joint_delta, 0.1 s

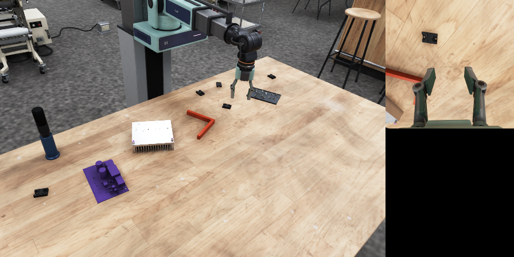R joints 6 89 84 82 0 -89 42, 674 -65 100, 1 -1 -100, 73 68 0, 56. Torso joints 605. Base. Camera 1335 -912 723, -59 53 -61, 64 77 4

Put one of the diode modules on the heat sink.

R502454479479499544583500
